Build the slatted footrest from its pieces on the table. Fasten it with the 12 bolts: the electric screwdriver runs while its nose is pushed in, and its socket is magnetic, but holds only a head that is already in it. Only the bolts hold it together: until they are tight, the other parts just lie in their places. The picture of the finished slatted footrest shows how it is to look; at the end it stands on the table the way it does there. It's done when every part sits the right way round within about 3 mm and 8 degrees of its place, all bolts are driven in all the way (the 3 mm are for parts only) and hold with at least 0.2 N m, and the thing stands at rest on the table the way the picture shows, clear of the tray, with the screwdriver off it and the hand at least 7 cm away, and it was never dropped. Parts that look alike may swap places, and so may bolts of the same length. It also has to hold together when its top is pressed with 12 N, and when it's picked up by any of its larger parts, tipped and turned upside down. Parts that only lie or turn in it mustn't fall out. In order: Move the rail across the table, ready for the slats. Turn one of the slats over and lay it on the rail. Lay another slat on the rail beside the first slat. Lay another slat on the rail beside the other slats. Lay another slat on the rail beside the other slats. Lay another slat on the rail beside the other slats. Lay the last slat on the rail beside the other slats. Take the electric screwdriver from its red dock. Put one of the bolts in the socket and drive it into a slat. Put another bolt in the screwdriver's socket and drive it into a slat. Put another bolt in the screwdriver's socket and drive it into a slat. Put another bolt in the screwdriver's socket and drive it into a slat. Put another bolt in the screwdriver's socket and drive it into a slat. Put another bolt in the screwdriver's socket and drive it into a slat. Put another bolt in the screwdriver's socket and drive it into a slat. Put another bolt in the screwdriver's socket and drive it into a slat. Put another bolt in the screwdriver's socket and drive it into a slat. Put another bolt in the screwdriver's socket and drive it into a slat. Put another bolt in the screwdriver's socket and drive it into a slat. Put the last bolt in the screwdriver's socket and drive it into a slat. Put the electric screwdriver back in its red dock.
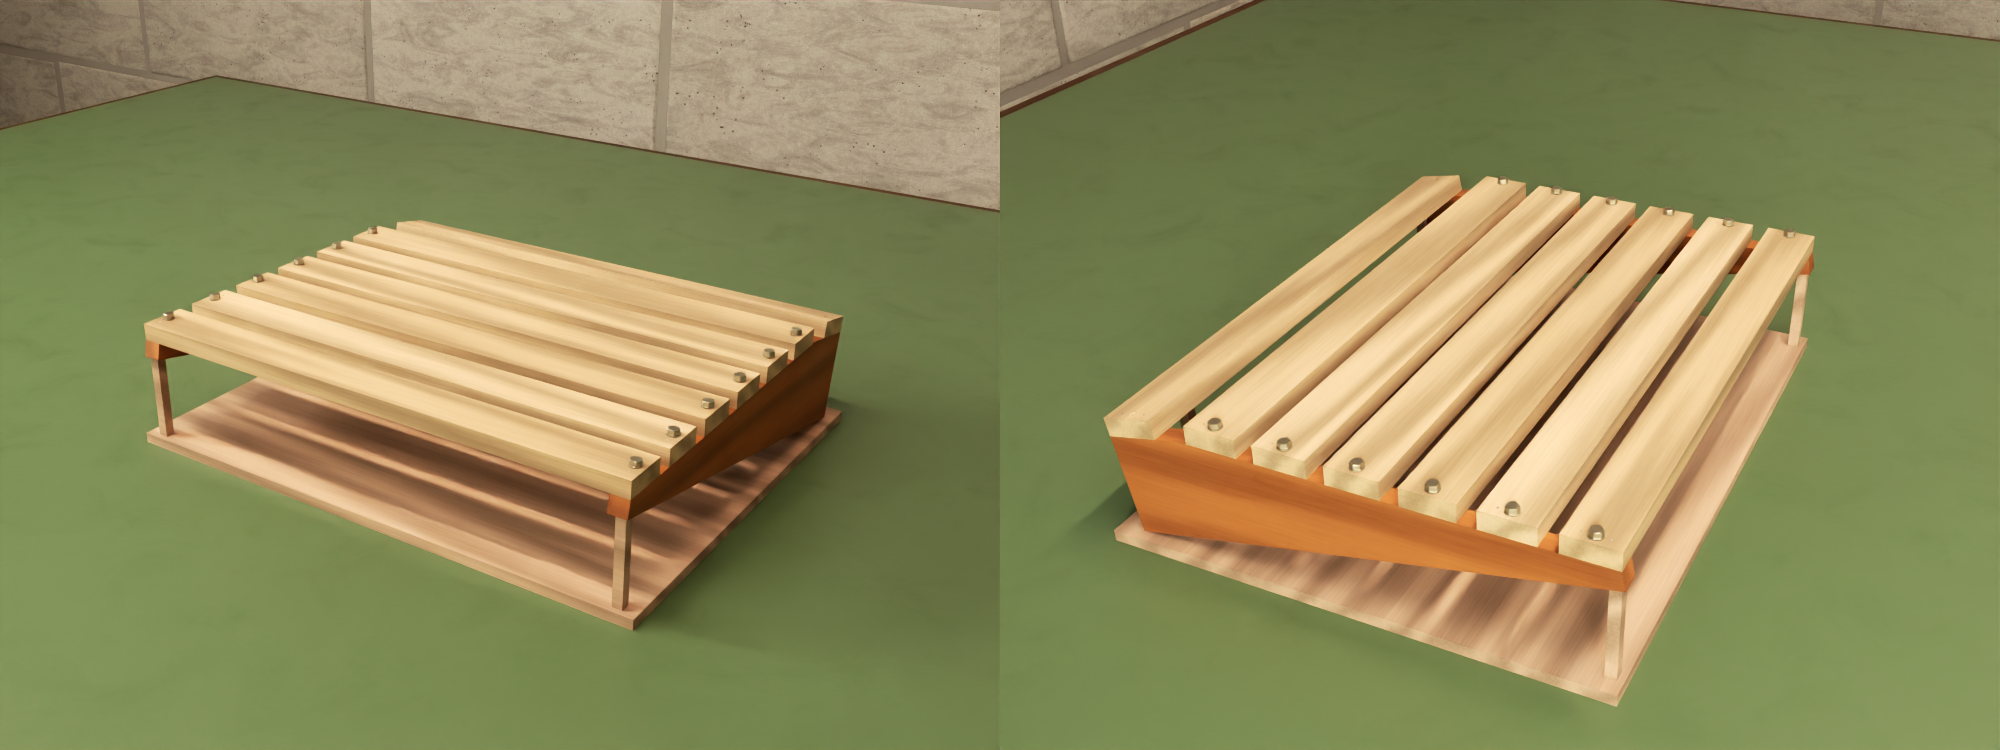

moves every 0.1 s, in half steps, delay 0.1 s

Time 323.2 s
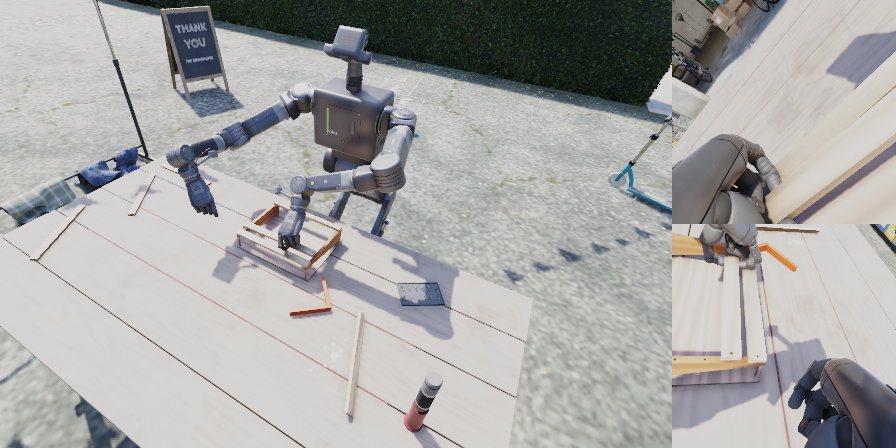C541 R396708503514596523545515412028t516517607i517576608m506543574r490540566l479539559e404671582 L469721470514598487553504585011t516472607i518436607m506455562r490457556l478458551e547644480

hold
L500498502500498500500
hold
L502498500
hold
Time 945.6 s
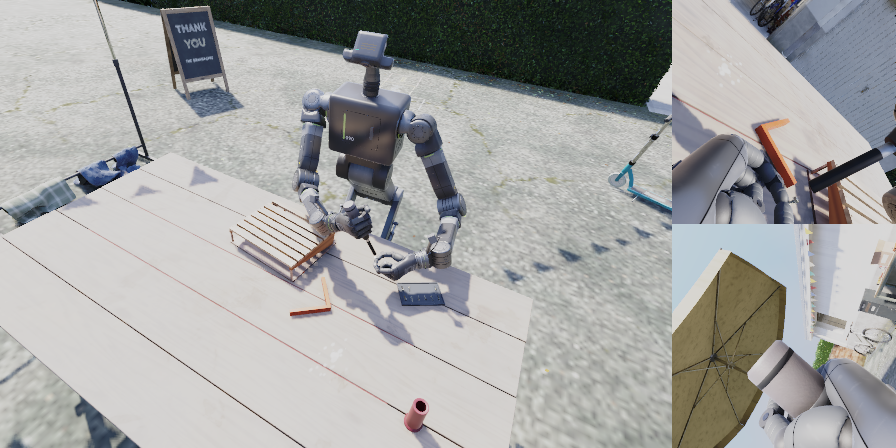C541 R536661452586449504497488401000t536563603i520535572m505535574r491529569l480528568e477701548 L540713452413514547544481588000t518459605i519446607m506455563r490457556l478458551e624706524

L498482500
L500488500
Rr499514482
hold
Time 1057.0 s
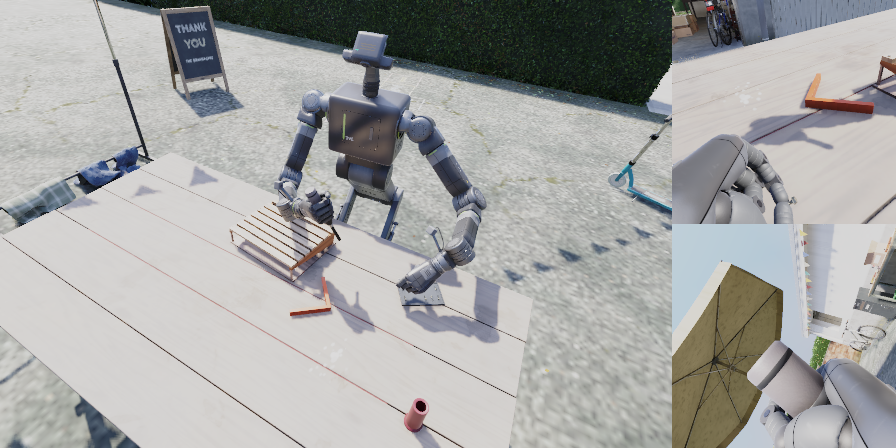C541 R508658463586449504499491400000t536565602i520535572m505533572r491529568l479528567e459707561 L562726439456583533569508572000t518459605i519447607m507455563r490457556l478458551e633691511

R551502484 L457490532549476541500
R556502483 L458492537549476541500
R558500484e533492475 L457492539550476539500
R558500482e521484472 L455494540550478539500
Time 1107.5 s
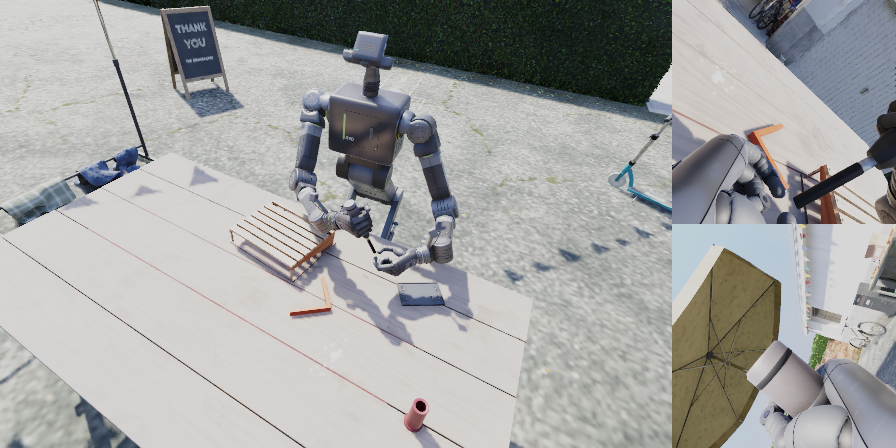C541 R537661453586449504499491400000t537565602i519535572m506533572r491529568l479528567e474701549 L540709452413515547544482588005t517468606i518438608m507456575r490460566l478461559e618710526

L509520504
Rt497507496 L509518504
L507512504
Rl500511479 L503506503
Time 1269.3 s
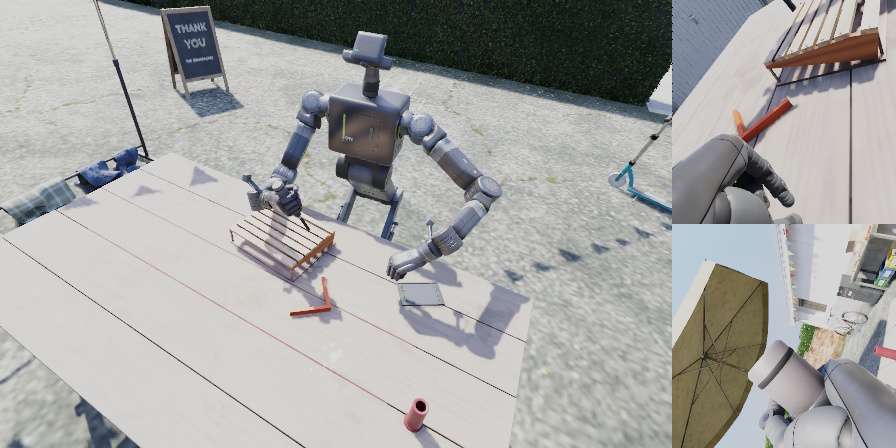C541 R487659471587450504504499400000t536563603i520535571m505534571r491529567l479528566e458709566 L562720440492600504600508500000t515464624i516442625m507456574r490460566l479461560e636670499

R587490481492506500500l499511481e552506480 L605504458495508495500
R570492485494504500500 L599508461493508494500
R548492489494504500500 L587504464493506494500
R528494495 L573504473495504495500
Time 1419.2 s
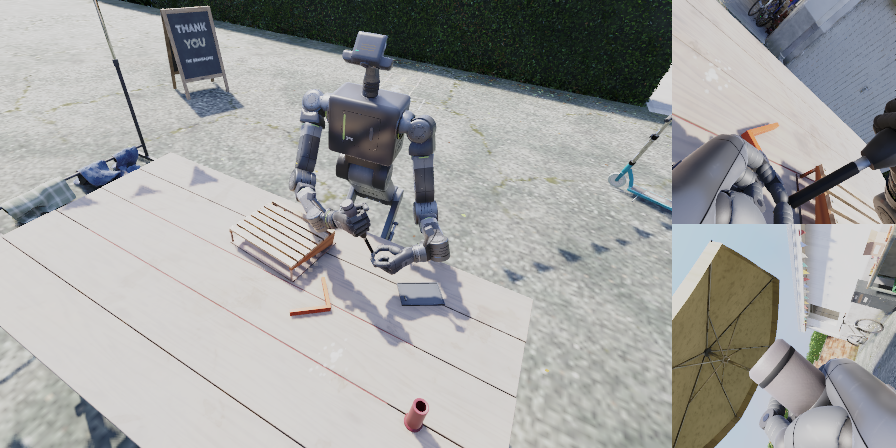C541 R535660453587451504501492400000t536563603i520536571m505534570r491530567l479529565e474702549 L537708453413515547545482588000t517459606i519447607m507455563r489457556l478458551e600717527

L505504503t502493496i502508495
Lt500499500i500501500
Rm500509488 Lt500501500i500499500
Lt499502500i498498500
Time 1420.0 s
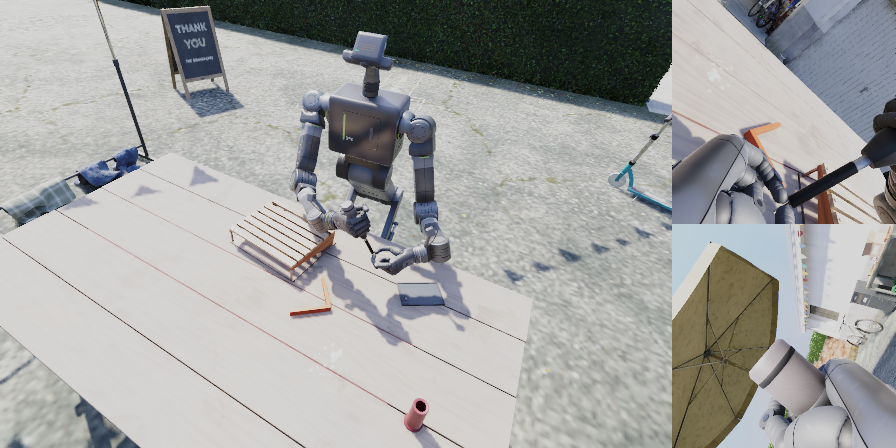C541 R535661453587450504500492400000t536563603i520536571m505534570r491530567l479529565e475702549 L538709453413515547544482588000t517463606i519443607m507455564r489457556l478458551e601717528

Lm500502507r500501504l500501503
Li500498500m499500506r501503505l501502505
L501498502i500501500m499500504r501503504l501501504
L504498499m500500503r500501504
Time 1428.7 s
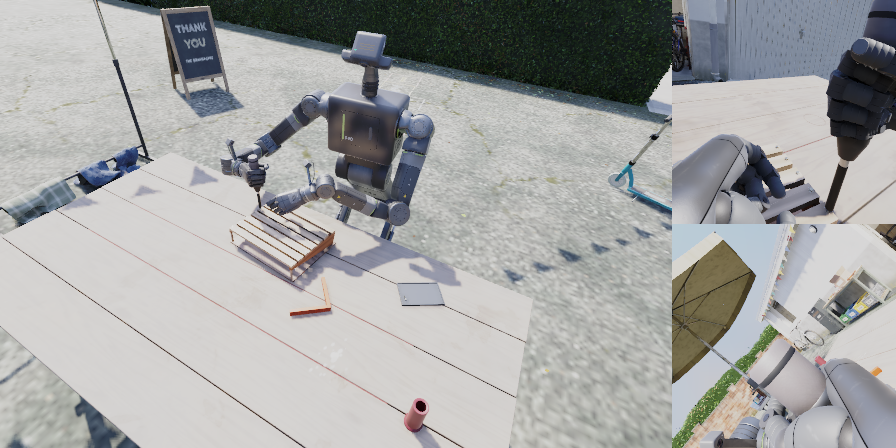C541 R449676525599491494493489401000t535563603i520536570m505534570r491530567l479529565e429700622 L448707514442570542572520567004t517467606i518439608m506457574r490460566l479461560e567711517

hold
R502504500l500510483
hold
Rm500509489
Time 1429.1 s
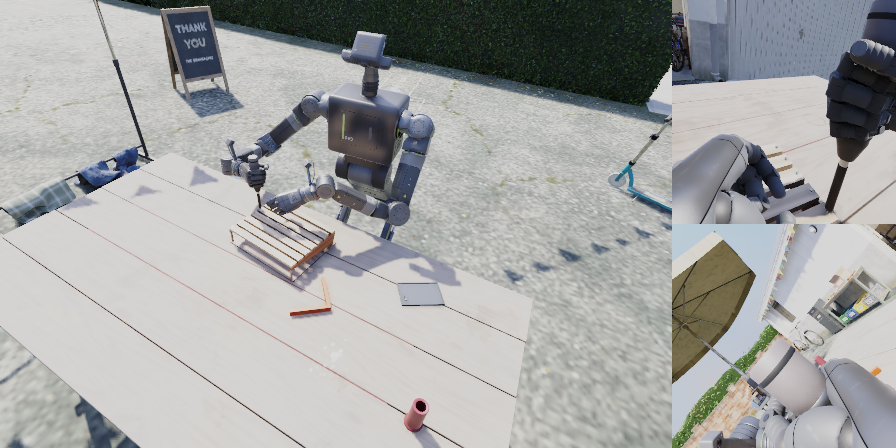C541 R449677525599491494493489401000t536563603i520536570m505534570r491530567l479529565e429700622 L448707514442570542572520567004t517467606i518439608m506457574r490460566l479461560e567711517

Rr499513486
hold
hold
R502504499m500509488
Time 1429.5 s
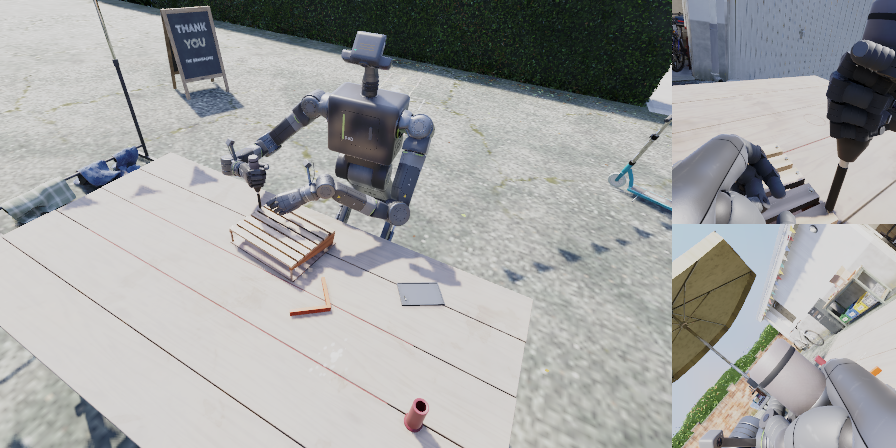C541 R449677525599491494493489401000t536563603i520536570m505534570r491530567l479529565e429700622 L448707514442570542572520567004t517467606i518439608m506457574r490460566l479461560e567711517

hold
hold
hold
hold
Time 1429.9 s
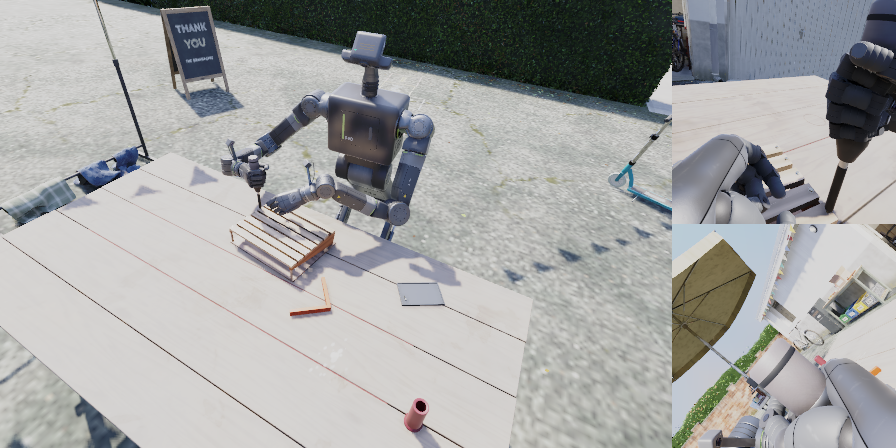C541 R449677525599491494493489401000t536563603i520536570m506534570r491530567l479529565e429700622 L448707514442570542572520567004t517467606i518439608m506457574r490460566l479461560e567711517

hold
Rr498513486
hold
R502504500
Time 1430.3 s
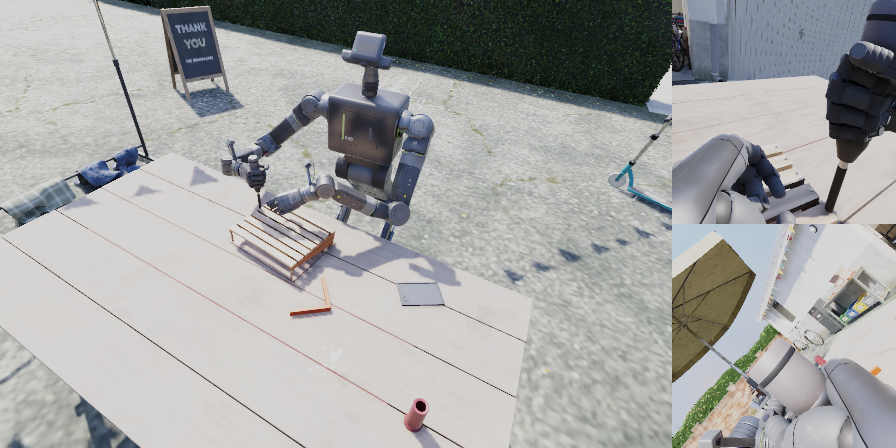C541 R449677525599491494493489401000t536563603i520536570m506534570r491530567l479529565e429700622 L448707514442570542572520567004t517467606i518439608m506457574r490460566l479461560e567711517

hold
R502506499
hold
Ri501510486
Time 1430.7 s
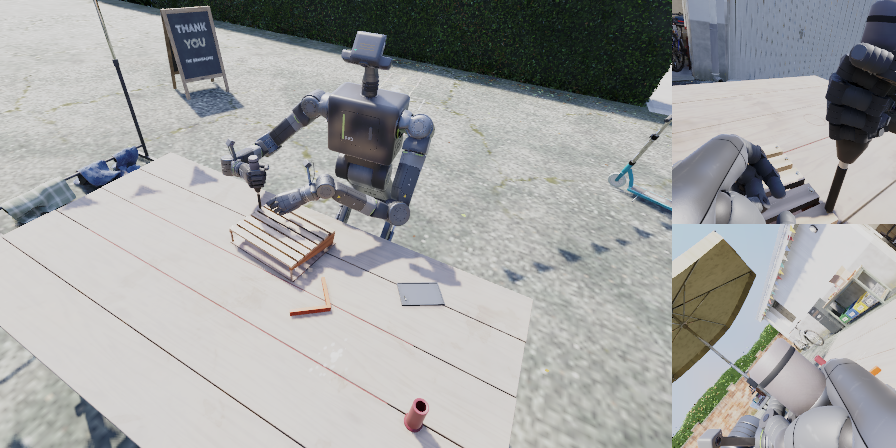C541 R449677525599491494493489401000t536563603i520536570m506534570r491530567l479529565e430700622 L448707514442570542572520567004t517467606i518439608m506457574r490460566l479461560e567711517

hold
R502506499
hold
Rl499510482
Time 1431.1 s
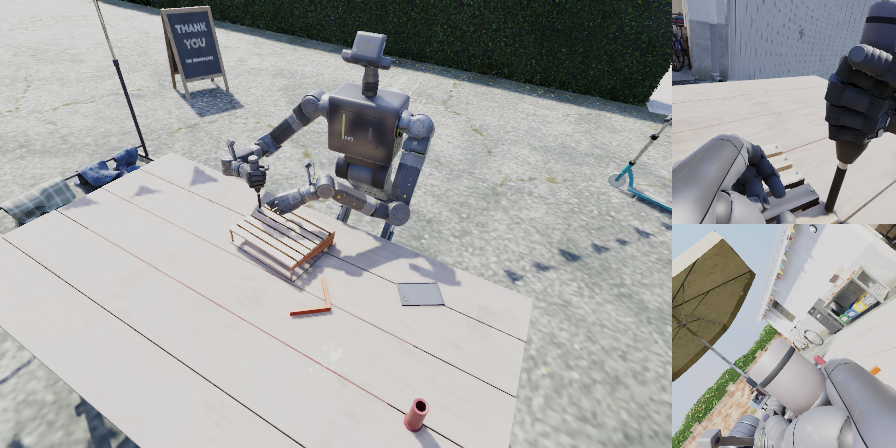C541 R449678525599491494493489401000t535563603i520536570m506534570r491530567l479529565e430700622 L448707514442570542572520567004t517467606i518439608m506457574r490460566l479461560e567711517

R500506500
hold
hold
hold
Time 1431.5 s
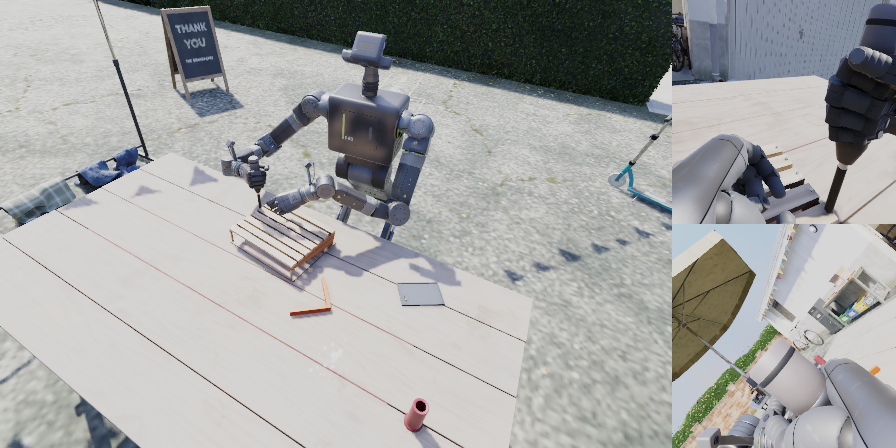C541 R449678525599491494493489401000t535563603i520536570m506534570r491530567l479529565e430700622 L448707514442570542572520567004t517467606i518439608m506457574r490460566l479461560e567711517

R500506498
hold
R502506499
hold
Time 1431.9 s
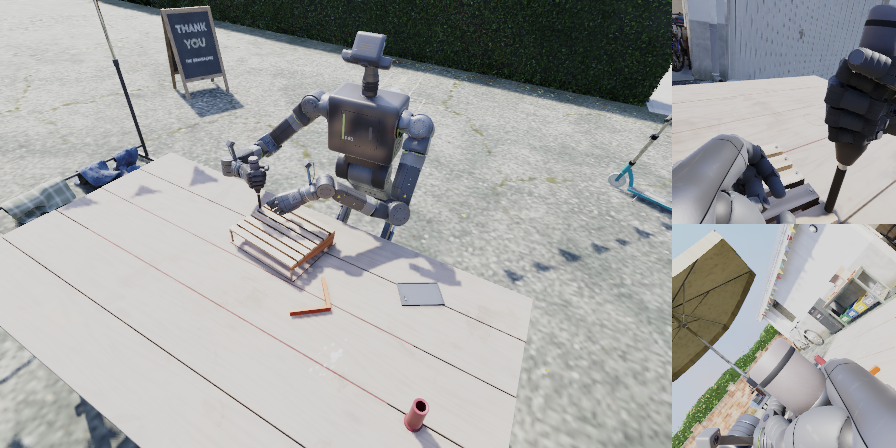C541 R449678525599491494493489401000t535563603i520536570m506534570r491530567l479529565e430700622 L448707514442570542572520567004t517467606i518439608m506457574r490460566l479461560e567711517

hold
R500506498l500510482
hold
hold
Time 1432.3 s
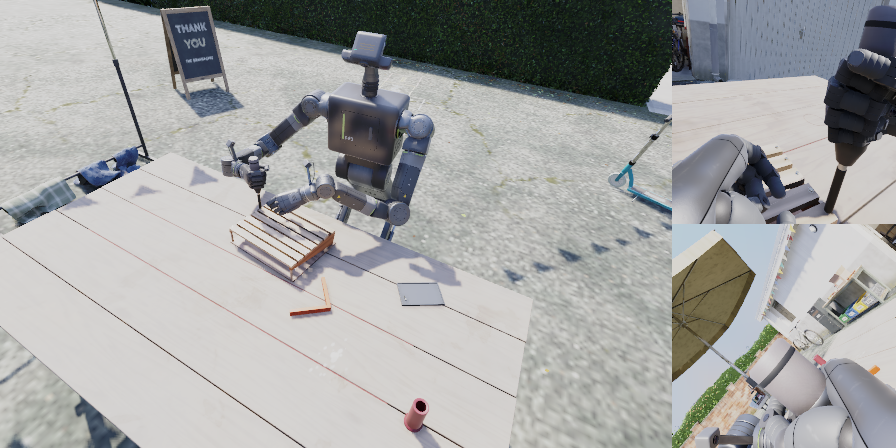C541 R449678525599492494493489401000t536563603i520536570m506534570r491530567l479529565e430700622 L448707514442570542572520567004t517467606i518439608m506457574r490460566l479461560e567711517

R500506500
hold
hold
R500506498r498513485
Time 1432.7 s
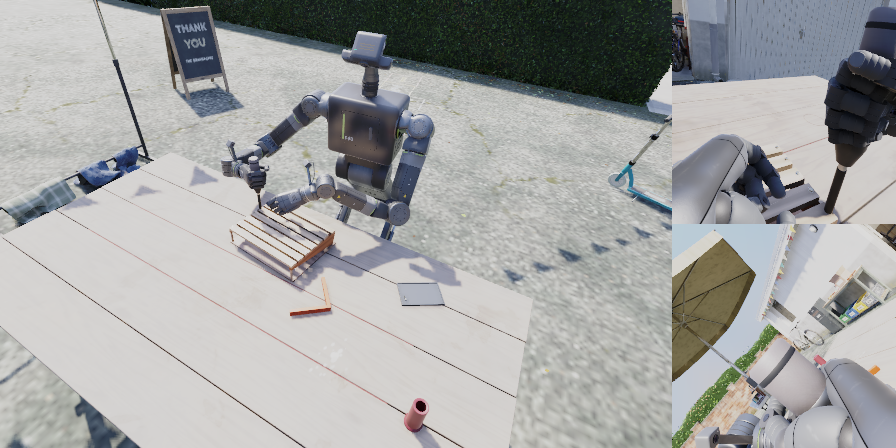C541 R449678525599492494493489401000t536563603i520536570m506534570r491530567l479529565e430701622 L448707514442570542572520567004t517467606i518439608m506457574r490460566l479461560e567711517

Rm499509489
hold
R500506498
hold
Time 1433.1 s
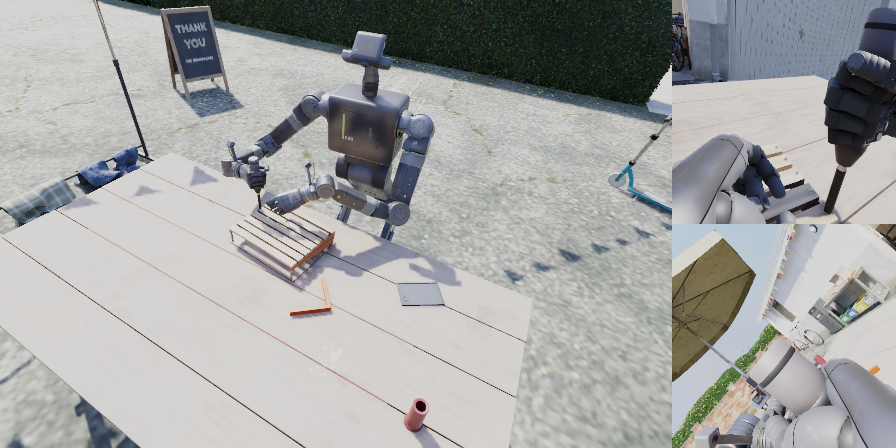C541 R449678525599491494493489401000t535563603i520536570m505534570r491530566l479529565e430701622 L448707514442570542572520567004t517467606i518439608m506457574r490460566l479461560e567711517

hold
R500508498
hold
R500506498
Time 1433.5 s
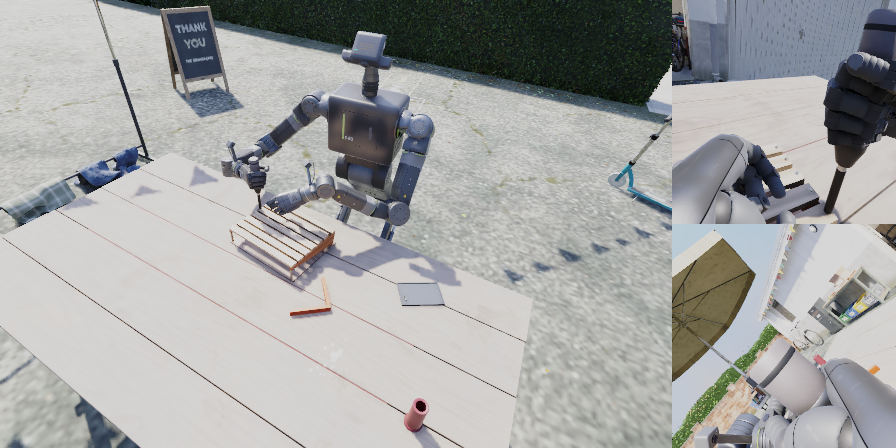C541 R449679525599491494493489401000t535563603i520536570m505534570r491530566l479529565e430701622 L448707514442570542572520567004t517467606i518439608m506457574r490460566l479461560e567711517

hold
hold
R500506500
hold
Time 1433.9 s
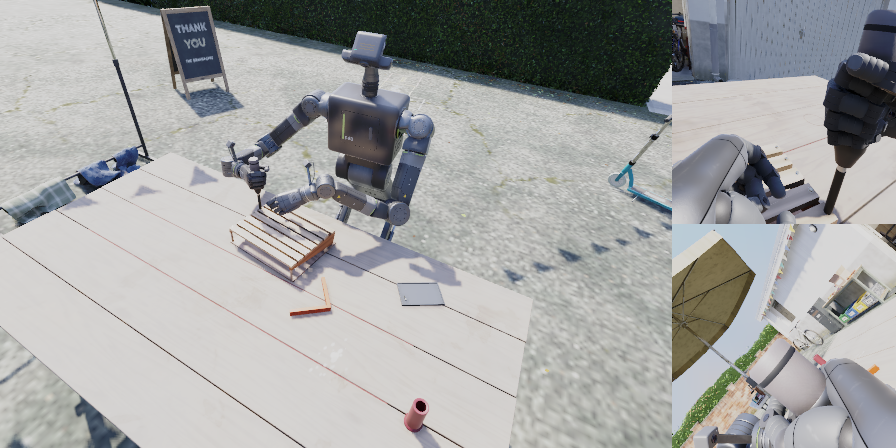C541 R449679525599491494493489401000t535563603i520536570m505534570r491530566l479529565e430701622 L448707514442570542572520567004t517467606i518439608m506457574r490460566l479461560e567711517

R500508498r499513486
R500506498
Rm500509488
hold
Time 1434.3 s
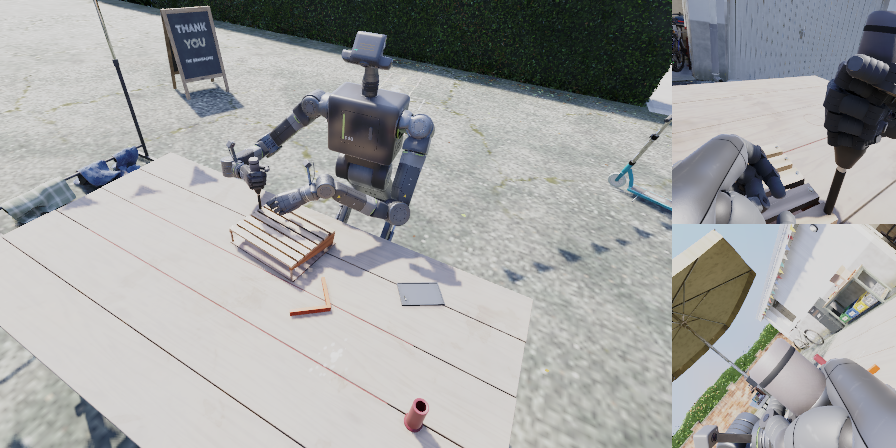C541 R449679525599492494493488401000t535563603i520536570m506534570r491530567l479529565e430701622 L448707514442570542572520567004t517467606i518439608m506457574r490460566l479461560e567711517

hold
hold
hold
hold
hold
hold
hold
hold
Rr498513486
hold
Rm500509489
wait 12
Rl499510483
Rm499509489
hold
Ri502510485
Lt500502503i499498504
Lt501511512i498487513
Lt500525518i497471517
Rl500510482 Lt500537514i497466512
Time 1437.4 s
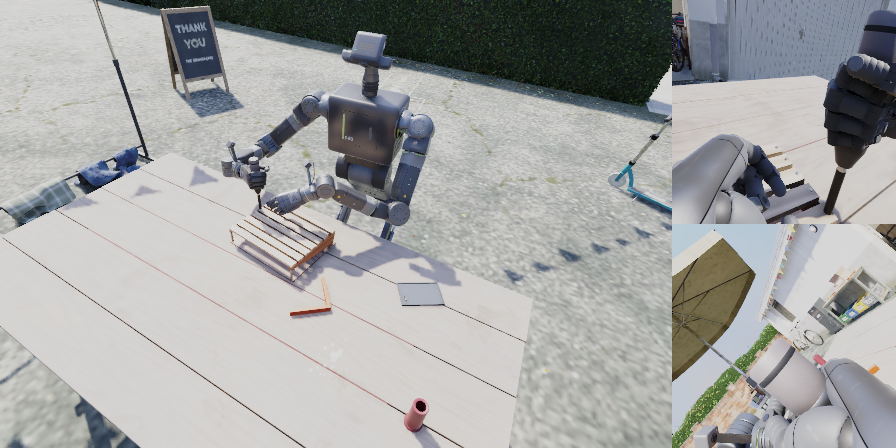C541 R449679525599492494493489401000t536563603i520536570m505534570r491530567l479529565e430701622 L448707514442570542572520567022t518478618i516425621m506457574r490460566l479461560e567711517

Lt500533506i500472503
Lt498521500i501484498
Lt498510498
Lt498503499
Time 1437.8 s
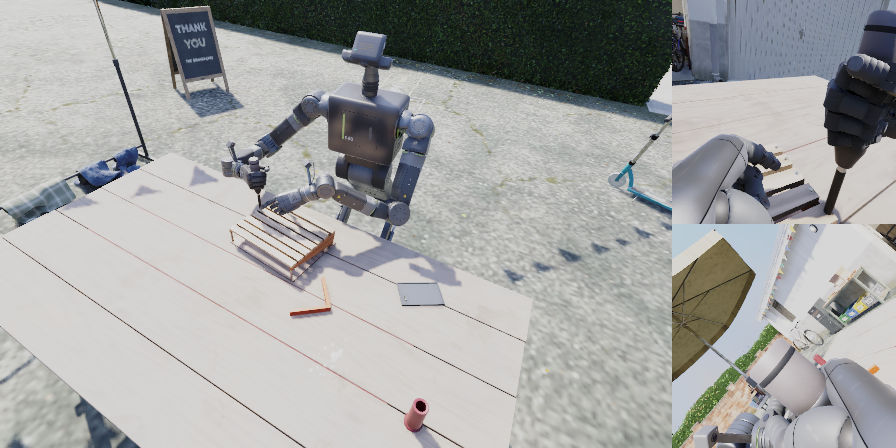C541 R449679525599492494493489401000t536563603i520536570m505534570r491530567l479529565e430701622 L448707514442570542572520567070t516511624i515396624m506457574r490460566l479461560e567711517

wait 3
Rm500509489
hold
Ri501510486
hold
L502498499t499498501i499507502
R500502498 L510494494t499493501i499514502
R499498498 L521488489t500489501i500517501
R493494488508500492500 L540478481t500487501i500512500
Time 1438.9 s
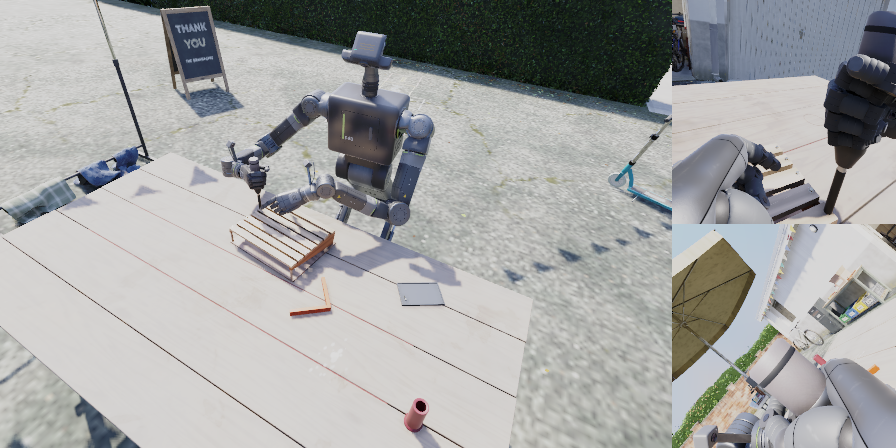C541 R449679525599492494493489401000t536563603i520536570m505534570r491530567l479529565e430701622 L449706514442570542572520567063t515509624i515405626m506457574r490460566l479461560e568711516

R483492477516500485500 L556470473i500510500e548488467
R474492465523500481500 L572468460498502500500t500495499i500511500
R468494457529502476500 L583474451497504497500t500497498i500512500
R462498453531502475500m500509488 L586486443493506494500t500492499i500511500
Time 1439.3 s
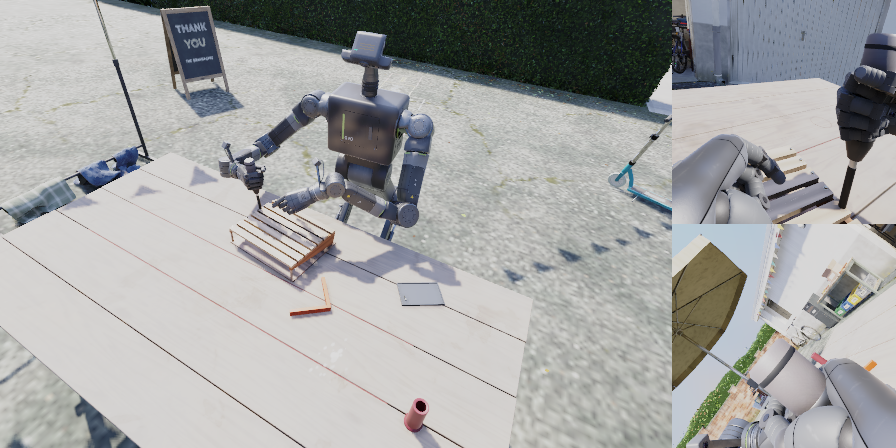C541 R445677520598483493493501400000t536563603i520536570m505534570r491530567l479529565e427699618 L461701508442570541572520566043t515497625i515420626m506457574r490460566l479461560e580708509

R462502455532502473500 L587498441490510491500t500489500i500512500
R464506456531500475500 L585510439486512490500t500488500i500512500
R465508458529500476500 L584514435486512490500t500489500i501513500
R480506472520500484500 L581516432486512488500t500490500i501506500
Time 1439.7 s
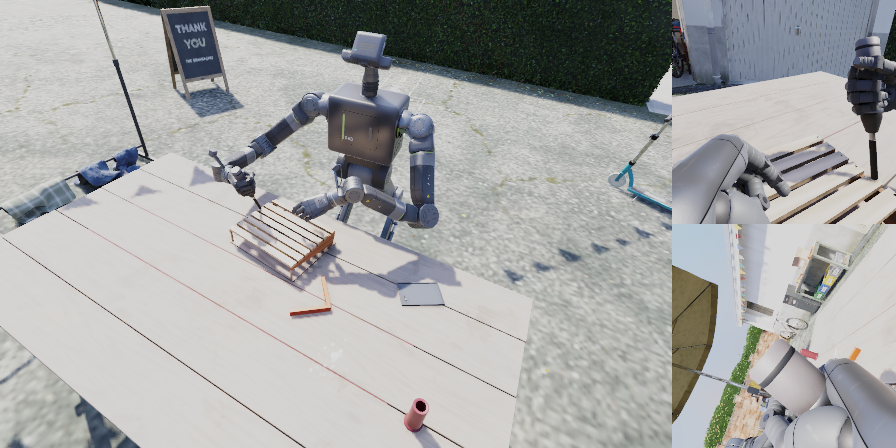C541 R437678511594467487495523403000t535563603i520536570m506534570r491530567l479529565e424697611 L478702496449577539577521560024t515485624i515434626m506457574r490460566l479461560e596701502

R493498488 L581518432484514488500t500490500i501506500
R502488499 L583518434484514488500t500489500
R503480503 L584520435484512488500t500489500
R505476503e502504500 L584520437484512488500t500498499i500504499
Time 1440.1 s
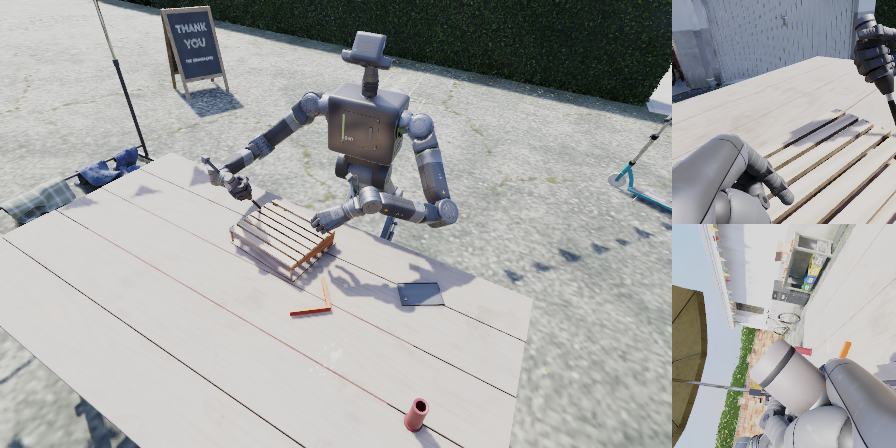C541 R434678508592463485496530405000t535563603i520536570m506534570r491530567l479529565e423696610 L492705484458584535583520551011t515474625i516441626m506457574r490460566l479461560e607695498

R504474501 L583522434484512490500t500491497i501511496m500500499r500500498l500500498
R506466500500500500500 L584518435484514490500t501483494i503520492m500500497r500500497
R509454498 L586516435484514488500t503475490i505524488r500500497l501500497
R522452493498500500500 L586514435484512488500t502481492i503517491m500500497r500500497l501499497
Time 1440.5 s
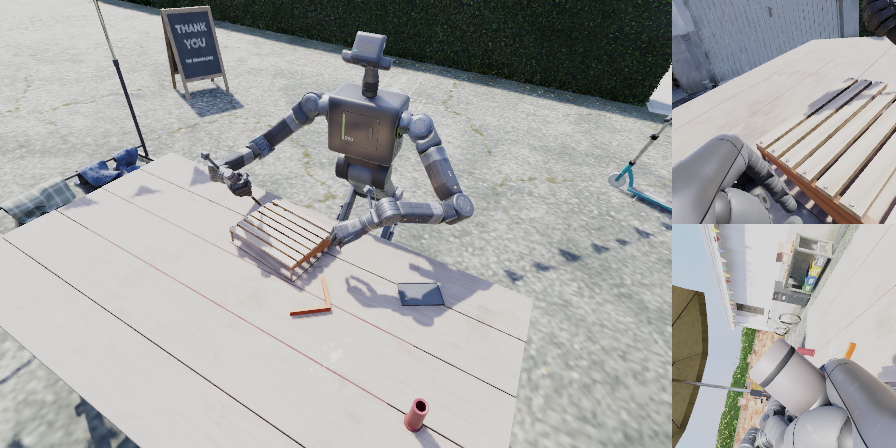C541 R435672508591463484496530405000t535563603i520536570m506534570r491530567l479529565e423696610 L511710469468591528589519541000t515463622i518452622m506456572r490460564l479461558e620687497

R538454481494500500500 L584516437484512488500m500500497r500500497
R562464466490500500500 L582518436484512488500m500500497r500500497l500500498
R578474453488500497500 L583520434484512488500t503483493i502515492m500500497r500500497l500500498
R590484446488498497500r499513485 L583520432484512488500t500503503i498490503m500500505r500500504l500501504
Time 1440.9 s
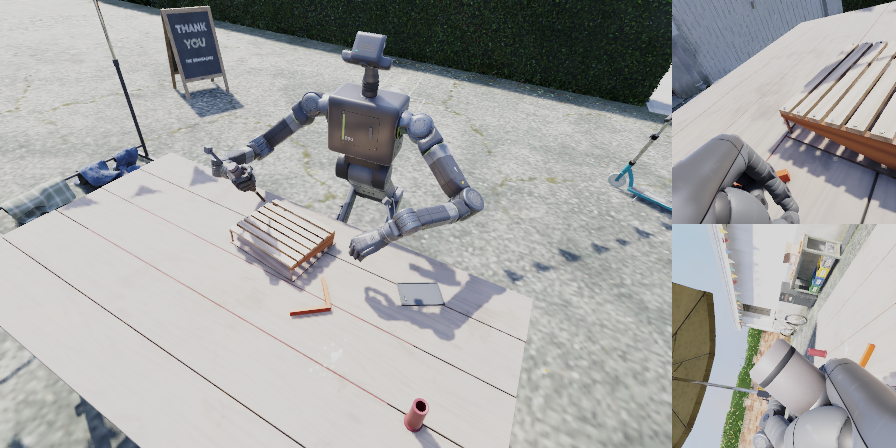C541 R444664503591461486496525403000t535563603i520536570m506534570r491530567l479529565e425699604 L528714455478595521594515531000t515461621i518453622m506456569r490460561l479460555e625683497

R595486443486498497500 L583520432484514488500r500500505e516476496
R597490442486500497500 L583516434484514488500
R598490440486500497500 L586514437484512488500i499496501r500500502
R597488442486500497500 L584516437484512490500m500500501r500500501
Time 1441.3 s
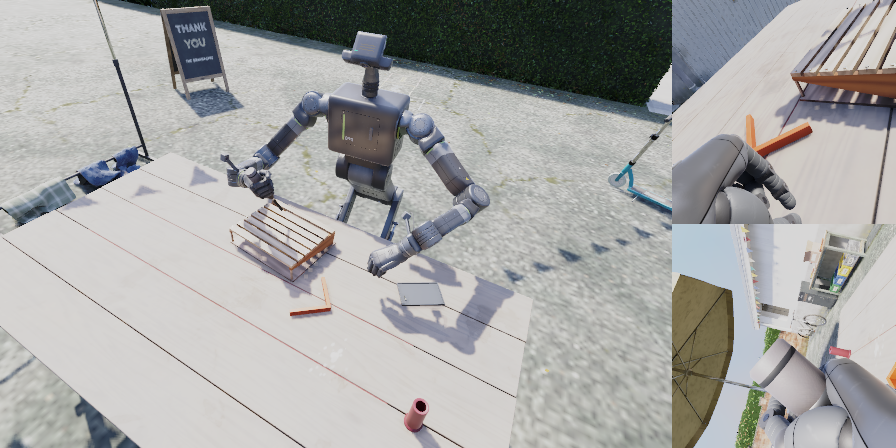C541 R462662491590457491498516401000t535563603i520536570m506534570r491530566l479529565e434705591 L545719441488598512597510521000t514464624i517443625m506456574r490460565l479461559e628678497

R595486443486500497500e550518432 L582518438484512490500
R595486443486500497500 L574516444484512488500
R595486443486500497500 L564512452486510488500
R595488443486500497500e566506428 L546508464490508491500
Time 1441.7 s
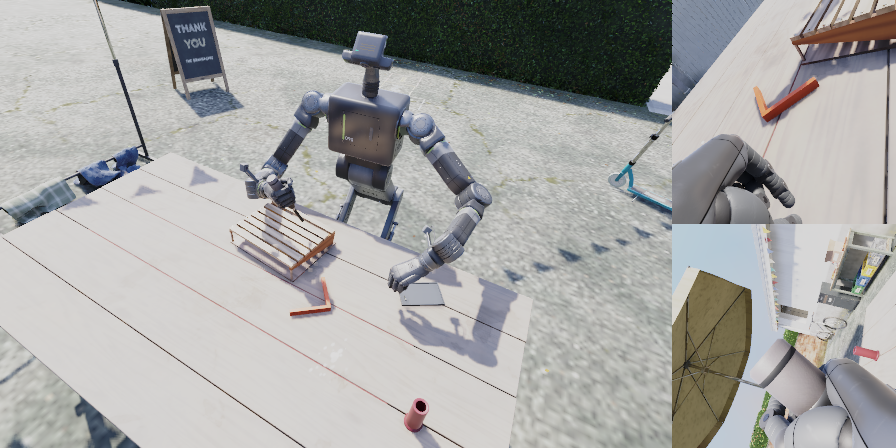C541 R481660479588453497500506400000t535563603i520536570m506534570r491530566l479529565e446709577 L561722429495600503599505512000t515464624i516443625m506456574r490460566l479461559e627676495

R595490443486500497500m499509489e561498431 L530506479
R585492449488500497500 L513502491497502497500
R575492457490500500500 L504498499
R555494470492500500500r498513486
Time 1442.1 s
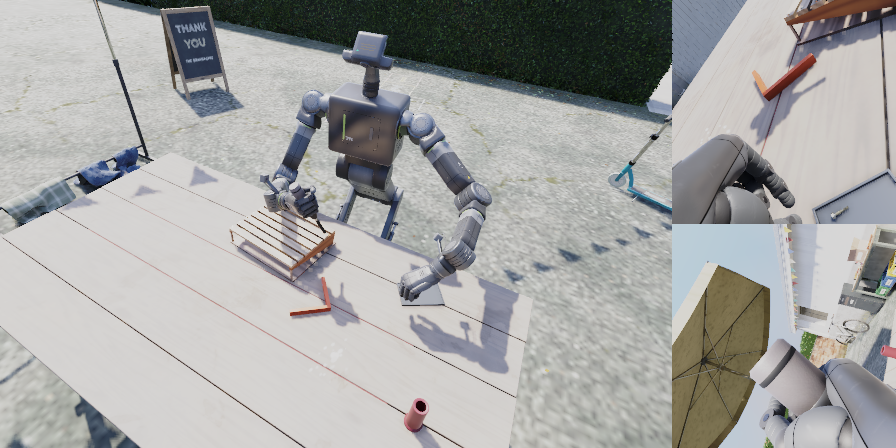C541 R497658469587450501500498400000t535563603i520536570m505534570r491530566l479529565e455709567 L567724424498600500600502510000t515464624i516443625m506456574r490460566l479461559e626676494

R538494481 L499496504
R518496492498500500500m500509489
hold
hold
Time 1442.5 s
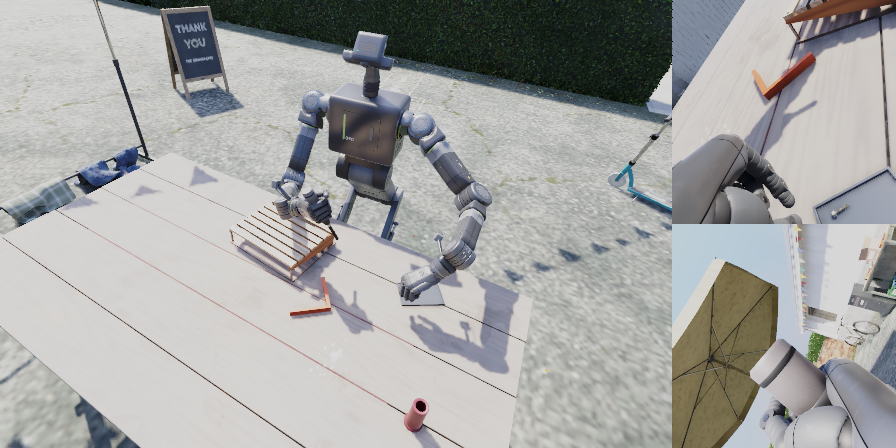C541 R506658464586449504501494400000t535563603i520536570m505534570r491530566l479529565e463708561 L567724424498600499600502509000t515464624i516443625m506456574r490460566l479461559e626676494

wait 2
R501496502500500502500
Rl499510482
Ri502510486r499513486
hold
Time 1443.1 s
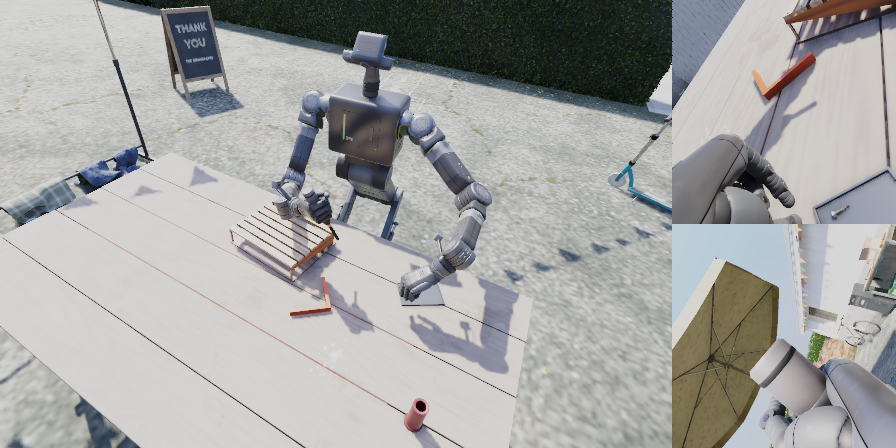C541 R506658464586450504501494400000t535563603i520536570m505534570r491530566l479529565e463708561 L567724424498600499600502509000t515464624i516443625m506456574r490460566l479461559e626676494

hold
hold
hold
Rl500510482
hold
hold
hold
Rr498513486
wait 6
Ri501510486
L499498504t501496500i500503500
L498502508t500494500i500504500
L498508516
L499516527t500495500i500504500
L500522533t500497499i500502499
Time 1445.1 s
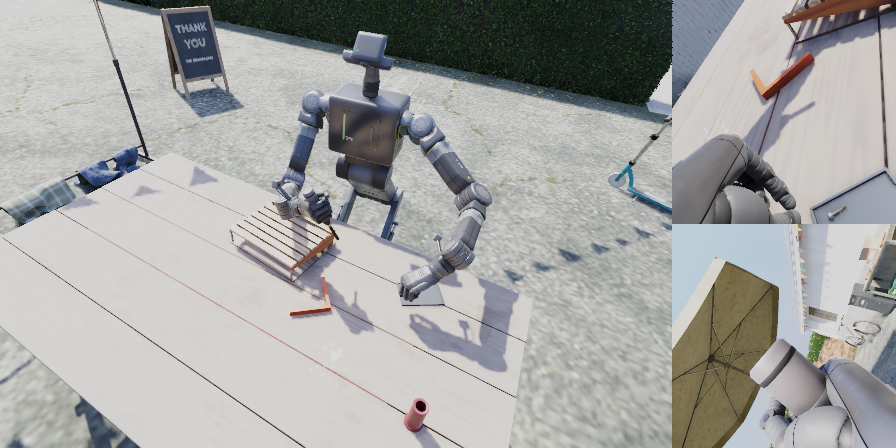C541 R506658464586450504501494400000t535563603i520536570m505534570r491530566l479529565e463708561 L566725426498600499600502509000t515459625i516446625m506456574r490460566l479461559e628677496

L500526533t501492497i501507497m500500498r500500499l500500499
L499526527t501488496i502511496m500500497r500500497l500500497
Rm500509489 L501524519t501488496i502512496m500500497l501500497
L501518513m500500497r500500497
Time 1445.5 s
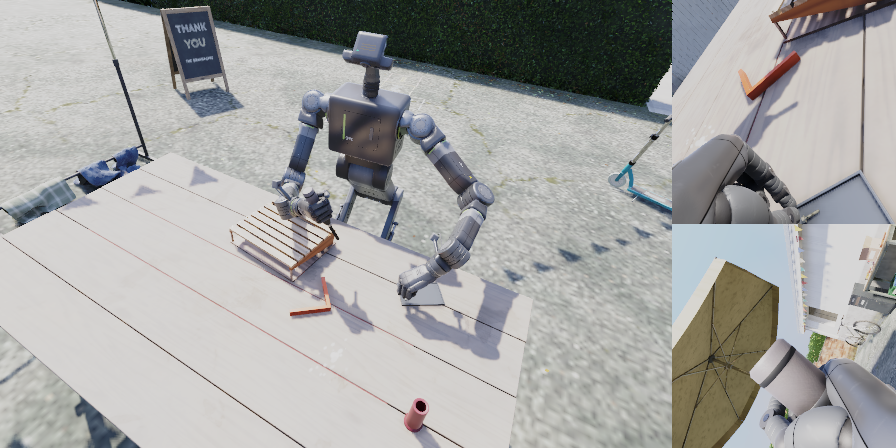C541 R506658464586450504501494400000t535563603i520536570m505534570r491530566l479529565e463708561 L566731432498600499600502509000t515457624i516447625m506456572r490460564l479461558e631678499

L500510506m500500497r500500497l501499498
L499504504m500500497l500500498
Lm500500497r500500497l500500498
L500498502500500498500m500500497r500500497l500500498
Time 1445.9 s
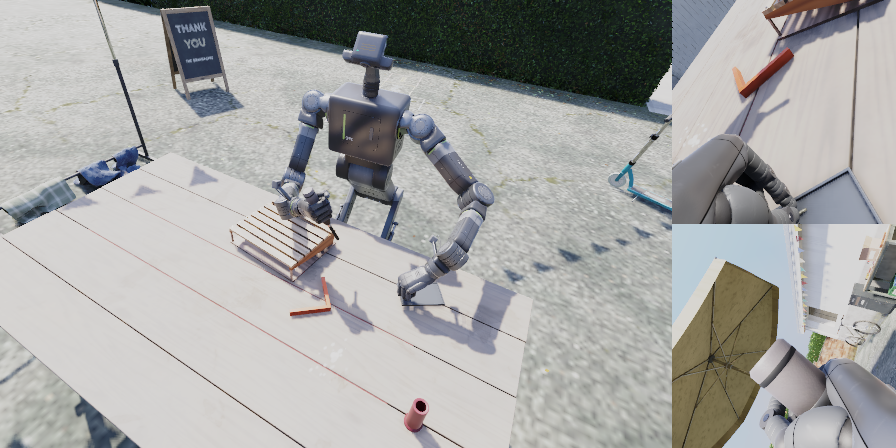C541 R506658464586450504501494400000t535563603i520536570m505534570r491530566l479529565e463708561 L567733432498600499600502509000t514457624i516447625m506456569r490460561l479460555e631679500

L500498502m500500497l500499498
Lm500500497r500499498l500499498
Lm500500497
Lm500499498r499499499l500499499
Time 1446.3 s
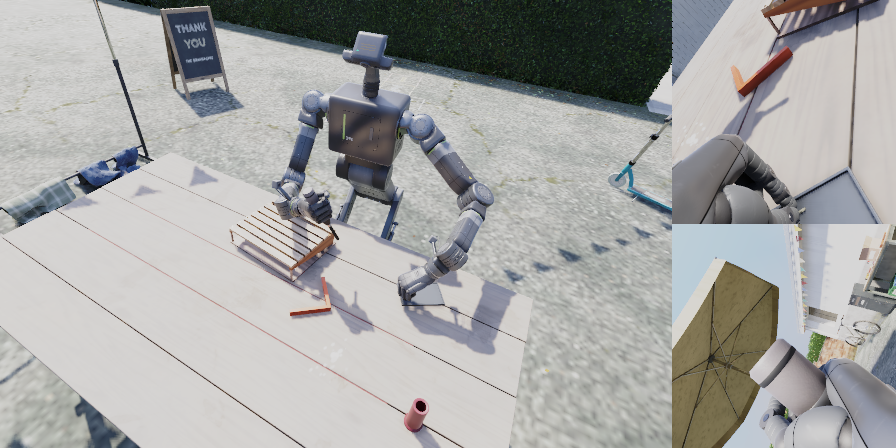C541 R506658464586450504501494400000t535563603i520536570m505534570r491530566l479529565e463708561 L567734432499600499600501509000t514457624i516447625m506456565r491459558l479460552e631679500

L500498502m500499498r499499499l500499499
Ri502510486
L499500504r500499499l500499499
L499500504r500499499
Lr500499499
